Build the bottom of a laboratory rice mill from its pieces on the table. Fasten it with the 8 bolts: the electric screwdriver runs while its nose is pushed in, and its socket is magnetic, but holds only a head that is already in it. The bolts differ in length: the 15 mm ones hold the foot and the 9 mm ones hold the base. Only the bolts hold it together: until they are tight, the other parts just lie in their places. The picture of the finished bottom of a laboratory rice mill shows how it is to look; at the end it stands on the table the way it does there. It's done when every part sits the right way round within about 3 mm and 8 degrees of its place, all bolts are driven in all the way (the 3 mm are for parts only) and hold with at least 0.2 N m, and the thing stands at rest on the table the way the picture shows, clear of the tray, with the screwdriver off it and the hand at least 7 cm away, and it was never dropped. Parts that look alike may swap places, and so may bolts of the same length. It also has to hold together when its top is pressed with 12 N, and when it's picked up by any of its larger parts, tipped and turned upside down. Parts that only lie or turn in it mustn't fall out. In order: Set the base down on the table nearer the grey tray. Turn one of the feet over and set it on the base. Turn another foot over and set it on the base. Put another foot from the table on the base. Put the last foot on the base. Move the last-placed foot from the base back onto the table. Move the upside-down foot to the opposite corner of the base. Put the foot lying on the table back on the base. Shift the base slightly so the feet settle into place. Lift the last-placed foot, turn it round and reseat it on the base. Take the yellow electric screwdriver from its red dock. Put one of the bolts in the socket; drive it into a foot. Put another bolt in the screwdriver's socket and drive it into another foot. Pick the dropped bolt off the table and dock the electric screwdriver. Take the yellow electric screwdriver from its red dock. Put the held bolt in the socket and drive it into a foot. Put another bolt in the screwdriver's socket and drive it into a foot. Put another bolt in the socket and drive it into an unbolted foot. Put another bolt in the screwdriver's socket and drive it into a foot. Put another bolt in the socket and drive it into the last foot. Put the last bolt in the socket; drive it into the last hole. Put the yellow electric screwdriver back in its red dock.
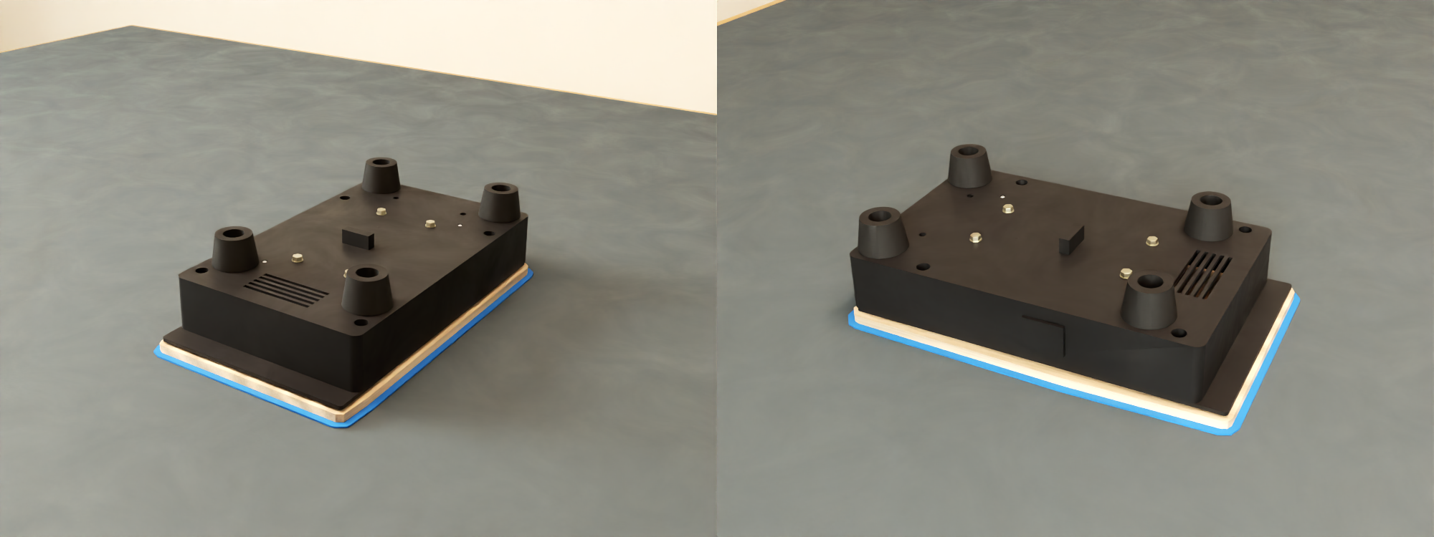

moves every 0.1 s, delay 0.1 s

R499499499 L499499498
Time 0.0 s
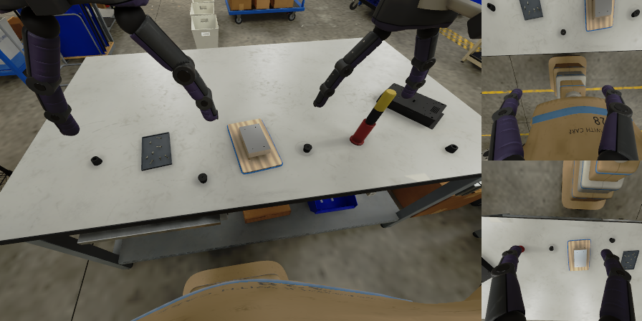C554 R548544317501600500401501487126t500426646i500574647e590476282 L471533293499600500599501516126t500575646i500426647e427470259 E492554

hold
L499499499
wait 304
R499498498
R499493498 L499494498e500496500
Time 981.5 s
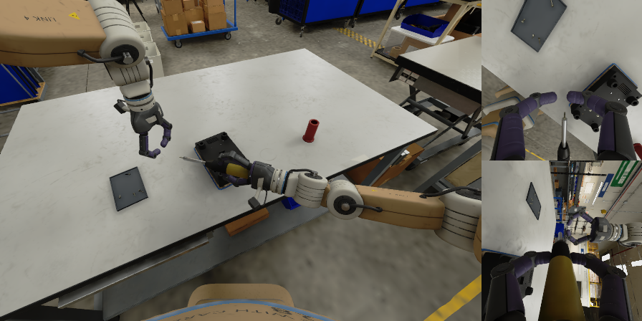C550 R486600332407510536490401502023t500478630i500518631e598577283 L441600347499600495526505596014t500516630i500485630e419512302 E500550

R534483505493493480500e526446516 L482506492501465501500
R535482507493493478500 L483507490500463500500i500499500
R534483508494493477500 L482507489500462500500
R532485508494493477500 L483506489501462500500e480507496
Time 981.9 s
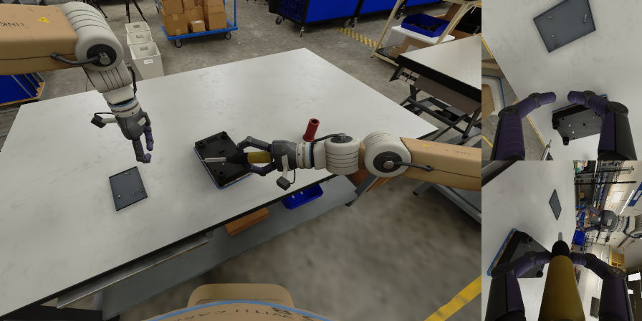C550 R501594335412539525462408509023t500478630i500518631e610557288 L433602344501600496476504597016t500517630i500484630e409515301 E500550

R531486508494493476500 L483508489501461501500e483503495
R529487507495493476500 L483508490500461500500
R526489506496493477500 L484508490500462500500
R524489506497493476500 L484508490500462501500
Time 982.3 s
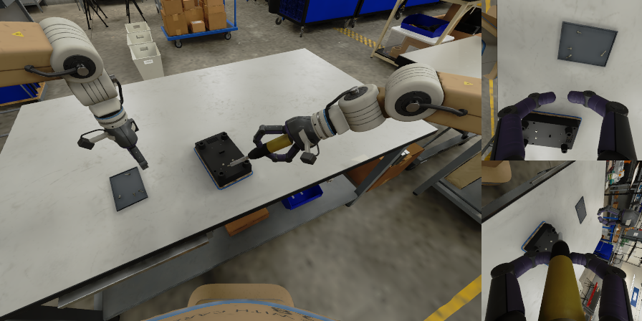C550 R514590338428568513433427510023t500478630i500518631e609537293 L426607340502600498427503568017t500517630i500484631e399518298 E500550

R523490505497493475500 L483507490500462501500e487505495
R522492504498494476500 L483507491500462500500e489501494
R520494502499494476500 L484507490500462500500
R520497501499493476500 L484507490500464501500
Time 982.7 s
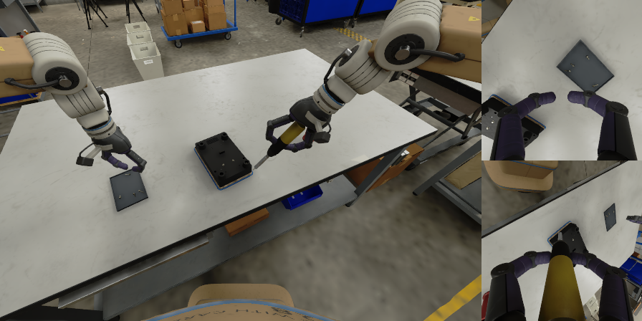C550 R525588339454589504411454505023t500478630i500518631e598520297 L419611336502600499402502517017t500517630i500484631e392520295 E500550

R519498502500493476500 L484506492500465501500
R517500501500494478500 L488505493500472500500
R514500499500495481500e461485501 L493503495500482500500
R512500498501496485500 L497501496500490501500
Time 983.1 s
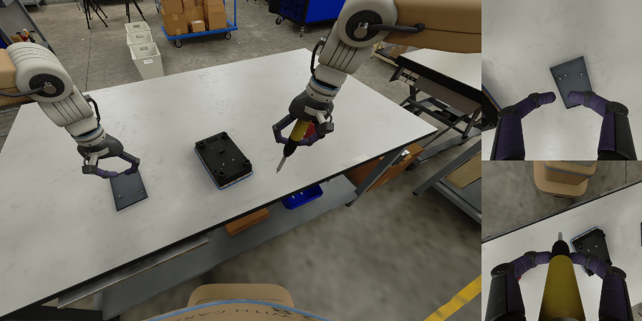C550 R533589340485599500401485496023t500478630i500518631e582510299 L414613334501600500404501472017t500517630i500484631e387524292 E500550

R509499499501498490500e479492498
R506499499501499495500 L501498498
hold
R501498498500500499500
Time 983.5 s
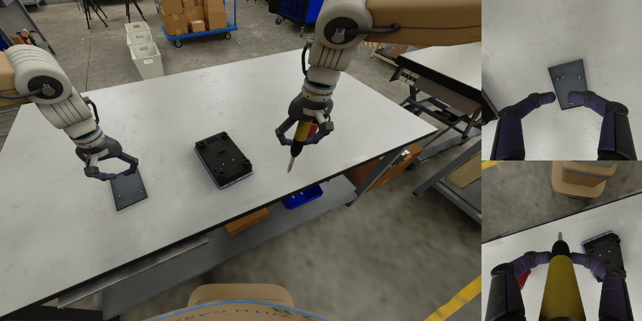C550 R536589340497600501400497492023t500478630i500518631e573506299 L413614333501600500406501466017t500517630i500484631e386525292 E500550

hold
hold
hold
B500501503
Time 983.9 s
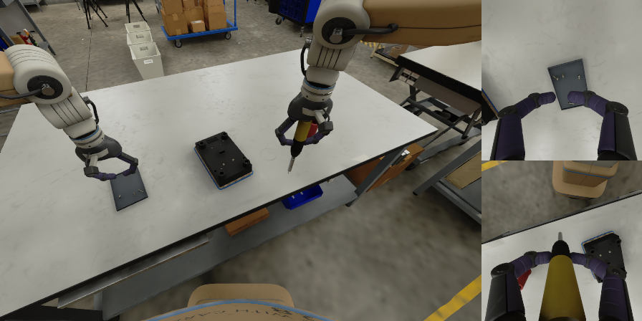C550 R536589340498600500400498493023t500478630i500518631e572506299 L413614333501600500406501467017t500517630i500484631e386525292 E500550

B499507516
B497515532
B496519543
Ri500471480 B497519543
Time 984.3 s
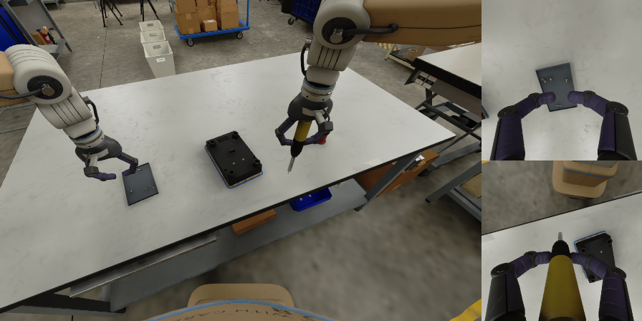C550 R536589340498600500400498493023t500478630i500518631e574506297 L412614333500600500406500467017t500517630i500484631e387525294 E500550

B498514532
L504498500500500500500 B499508517
L505497499 B501507516
B503513529
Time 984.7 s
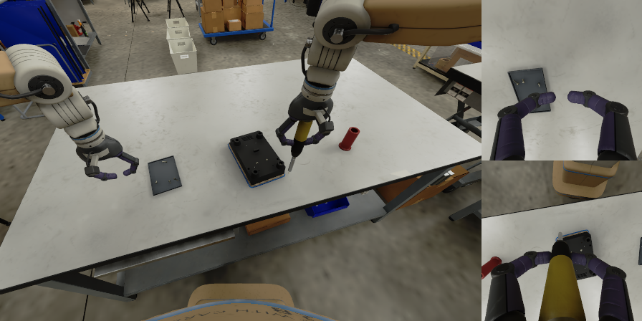C550 R537589340498600500400498493023t500478630i500518631e574506299 L414614333501600500406501467017t500517630i500484631e387525293 E500550

B504519542
B504521545
B504517536
B502508518
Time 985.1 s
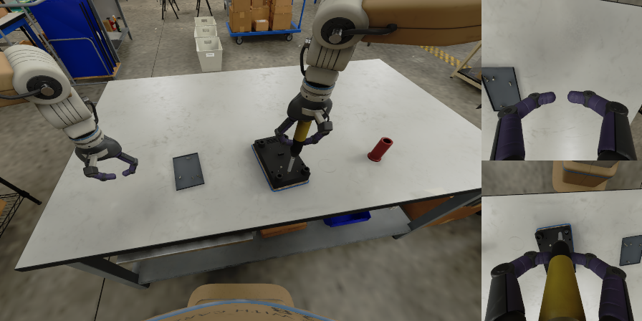C550 R536589340498600500400498493023t500479630i500518631e575506297 L413614333501600500406501467017t500517630i500484631e388525293 E500550

hold
hold
hold
hold
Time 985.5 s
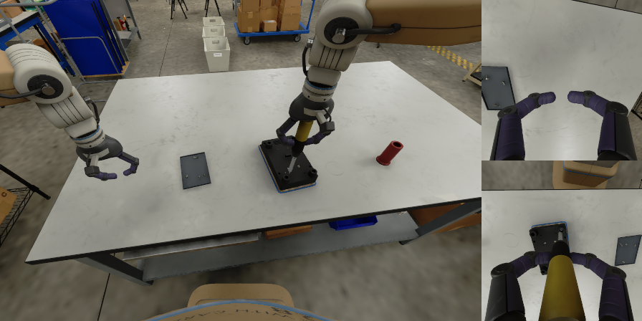C550 R536589340498600501400498493023t500478630i500518631e572506299 L413613333500600500406501467017t500517630i500484631e385525292 E500550

hold
hold
hold
hold
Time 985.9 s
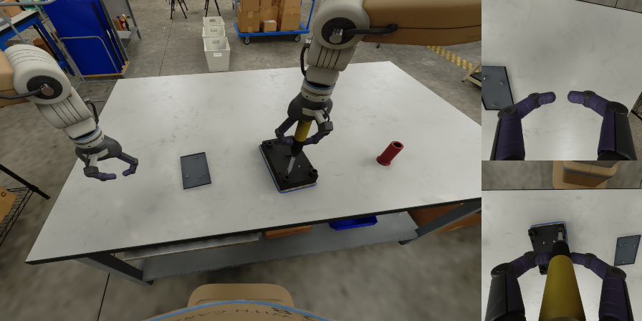C550 R536589340498600500400498493023t500478630i500518631e573506299 L413614333501600500406501467017t500517630i500484631e386525292 E500550

L501498499
hold
hold
hold
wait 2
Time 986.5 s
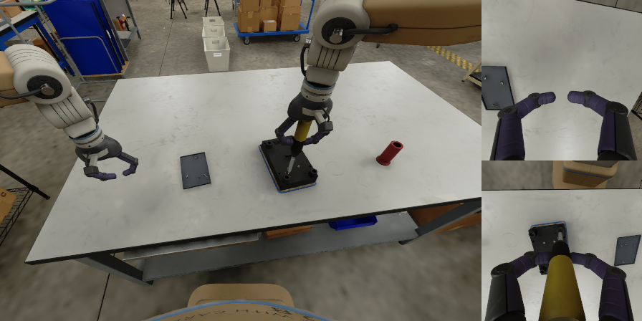C550 R536589340498600500400498493023t500478630i500518631e572506299 L413614333501600500406501467017t500517630i500484631e386525292 E500550

hold
hold
hold
hold
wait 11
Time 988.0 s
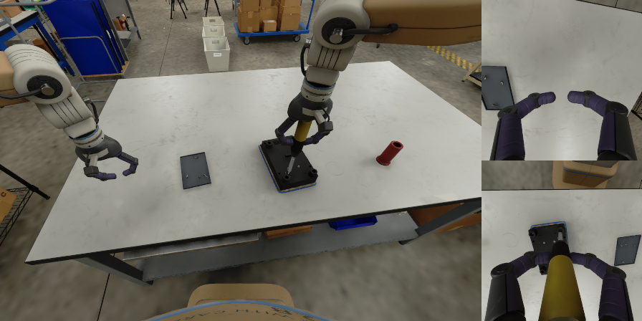C550 R536589340498600500400498493023t500478630i500518631e572506299 L413614333501600500406501467017t500517630i500484631e386525292 E500550

hold
hold
hold
hold
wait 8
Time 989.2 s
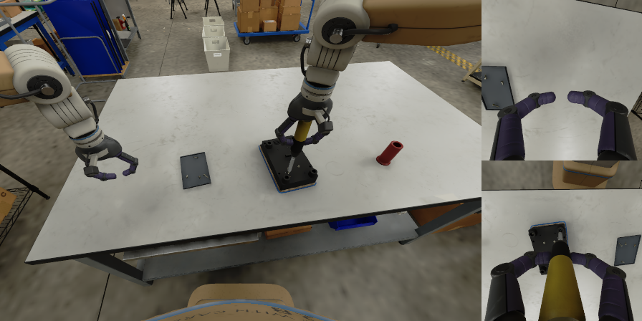C550 R536589340498600500400498493023t500478630i500518631e572506299 L413614333501600500406501467017t500517630i500484631e386525292 E500550

hold
hold
hold
hold
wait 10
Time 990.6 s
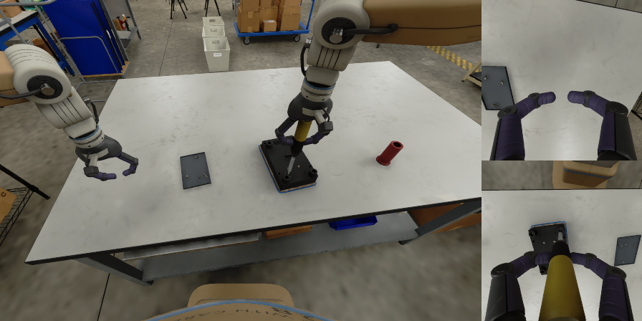C550 R536589340498600500400498493023t500478630i500518631e572506299 L413614333501600500406501467017t500517630i500484631e386525292 E500550

hold
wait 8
R501500498
R501503498
R501506498
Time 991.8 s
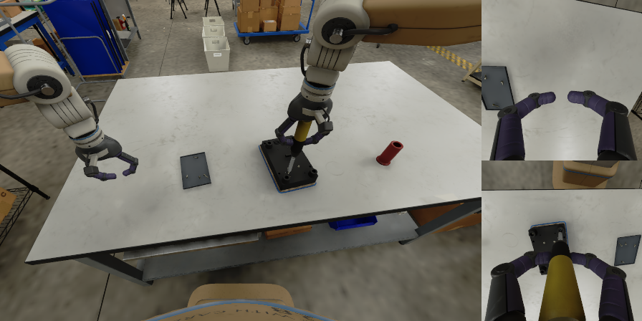C550 R536589340498600500400498493023t500478630i500518631e572506299 L413614333501600500406501467017t500517630i500484631e386525292 E500550

R501509497
R501509497
R501508497
R501505498
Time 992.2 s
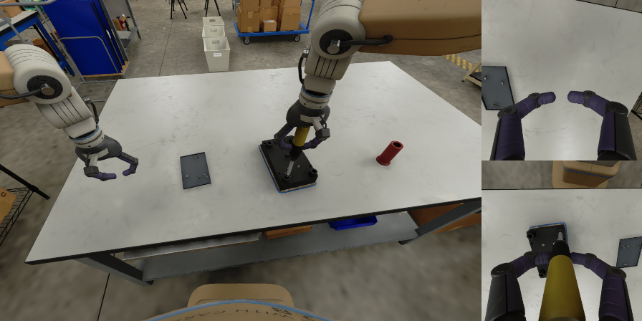C550 R536593340498600500400498493023t500478630i500518631e573509300 L413614333501600500406501467017t500517630i500484631e386525292 E500550

R501503499
hold
hold
hold
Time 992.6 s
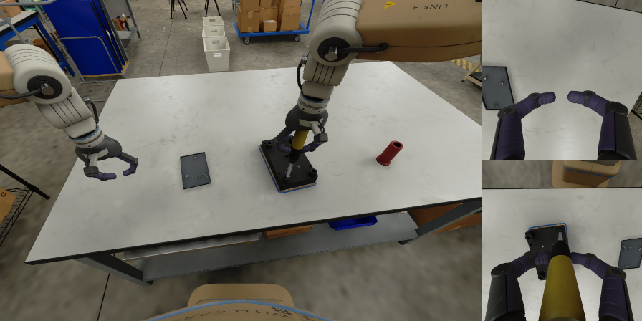C550 R536596340498600500400498493023t500478630i500518631e573510300 L413614333501600500406501467017t500517630i500484631e386525292 E500550

hold
hold
Rt500519488
hold
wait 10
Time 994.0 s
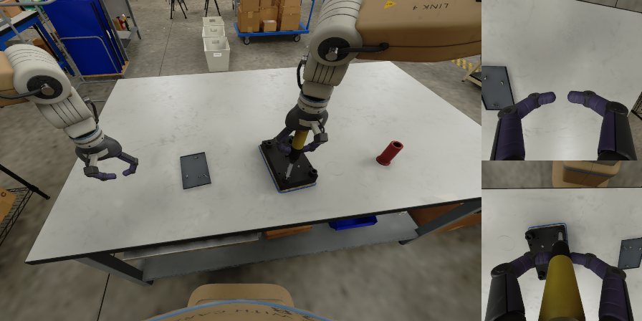C550 R536596340498600500400498493023t500478630i500518631e573510300 L413614333501600500406501467017t500517630i500484631e386525292 E500550

hold
hold
hold
hold
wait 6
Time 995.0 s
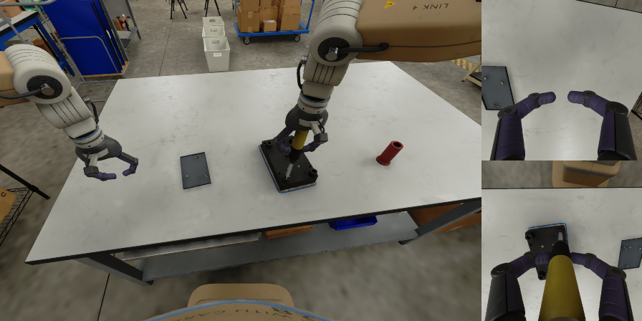C550 R536596340498600500400498493023t500478630i500518631e573510300 L413614333501600500406501467017t500517630i500484631e386525292 E500550

hold
hold
hold
hold
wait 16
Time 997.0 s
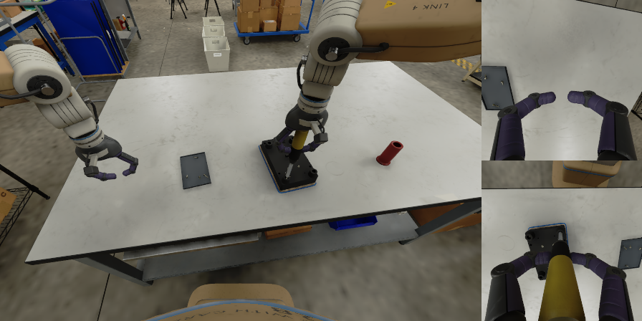C550 R536596340498600500400498493023t500478630i500518631e573510300 L413614333501600500406501467017t500517630i500484631e386525292 E500550

hold
hold
hold
hold
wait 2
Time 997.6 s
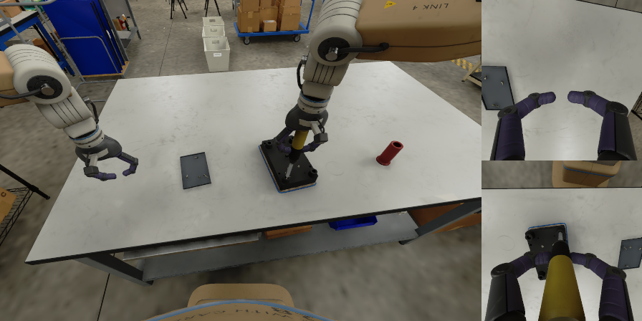C550 R536596340498600500400498493023t500478630i500518631e573510300 L413614333501600500406501467017t500517630i500484631e386525292 E500550

hold
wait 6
R501499499
R501500499
R501501499
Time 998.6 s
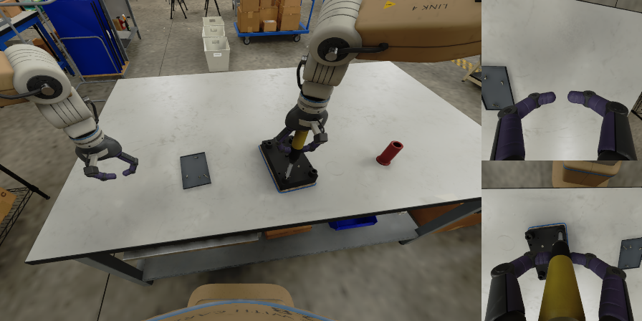C550 R536596340498600500400498493023t500478630i500518631e573510300 L413614333501600500406501467017t500517630i500484631e386525292 E500550

R501501499
R502501498
R502501498
R501501498
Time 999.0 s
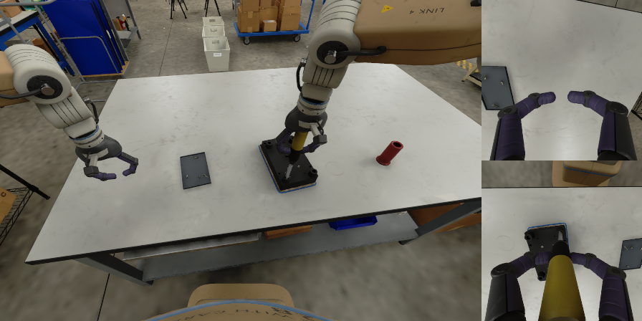C550 R536597340498600500400498493023t500478630i500518631e573511301 L413614333501600500406501467017t500517630i500484631e386525292 E500550

R500501499
R501501498
R501501498
R501501498
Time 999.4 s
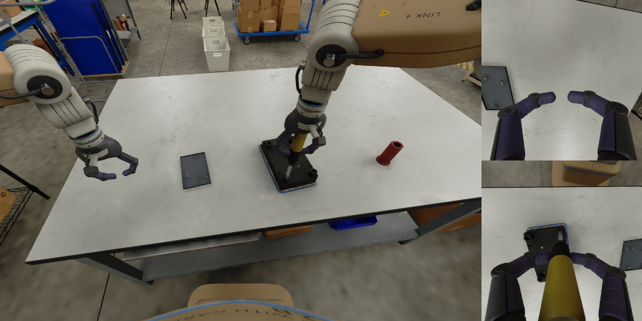C550 R536598340498600500400498493023t500478630i500518631e573512301 L413614333501600500406501467017t500517630i500484631e386525292 E500550

R501501498
R501498499
hold
Ri500471479
hold
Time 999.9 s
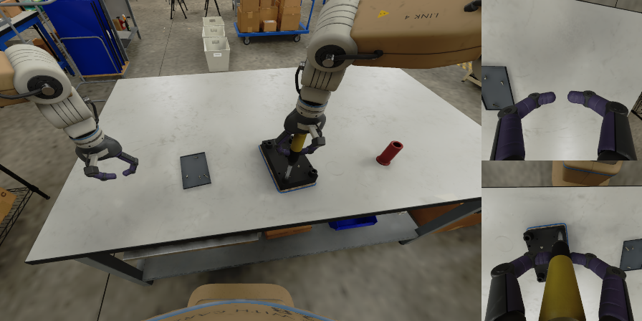C550 R536598340498600500400498493023t500478630i500518631e573512301 L413614333501600500406501467017t500517630i500484631e386525292 E500550

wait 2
R501498498
R501500498
R501502498
R502504498
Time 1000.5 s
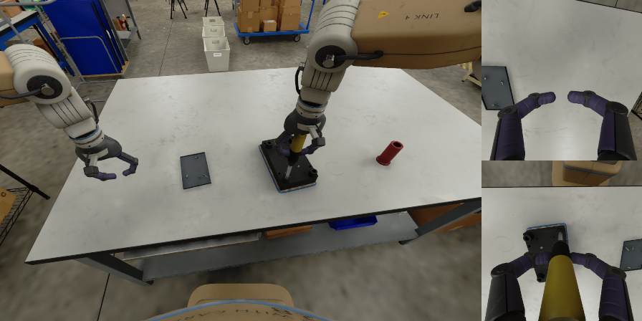C550 R536599340498600500400498493023t500478630i500518631e573512301 L413614333501600500406501467017t500517630i500484631e386525292 E500550

R502505498
R501506498
R501505499i500471480
hold
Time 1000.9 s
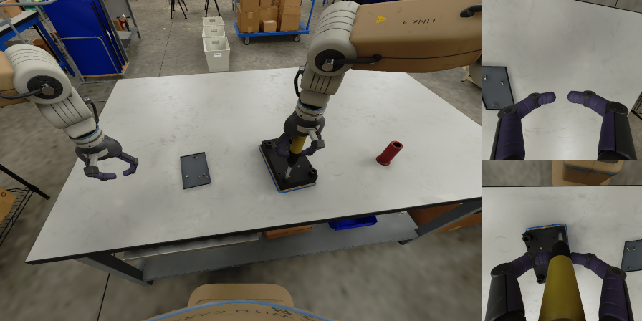C550 R536600340498600501400498493023t500478629i500518630e573513302 L413614333501600500406501467017t500517630i500484631e386525292 E500550

R501505498
hold
R501505497t500519489
R502506497
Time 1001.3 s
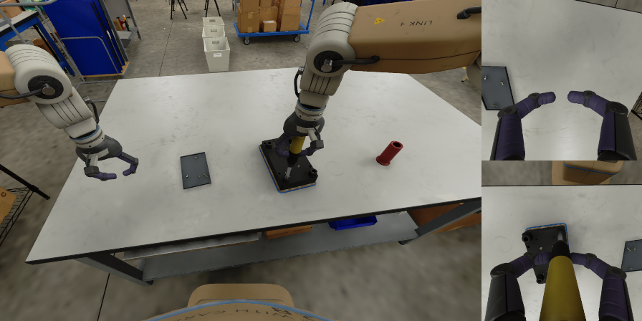C550 R536601341498600501400498493023t500478629i500518630e573514302 L413614333501600500406501467017t500517630i500484631e386525292 E500550

hold
hold
R501506498
hold
